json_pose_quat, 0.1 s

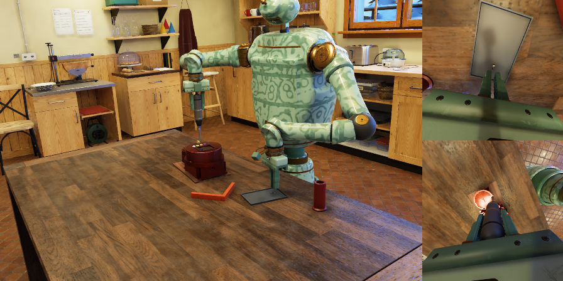R 364 -241 265, 0 0 -100, -94 35 0, 36. L 346 240 37, -1 0 -100, -23 -97 0, 7. Base. Camera 1244 1215 615, -52 -80 -29, -83 56 -6
{"right": {"position": [0.364, -0.241, 0.265], "rotation": [0.001, 0.571, -0.821, -0.001], "gripper": 0.036}, "left": {"position": [0.346, 0.240, 0.037], "rotation": [0.001, 0.993, -0.117, -0.003], "gripper": 0.007}, "base": [0.000, 0.000, 0.000]}

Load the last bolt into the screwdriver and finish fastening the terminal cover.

{"right": {"position": [0.364, -0.241, 0.266], "gripper": 0.026}, "left": {"position": [0.347, 0.242, 0.037], "rotation": [0.000, 0.991, -0.134, -0.003], "gripper": 0.009}}
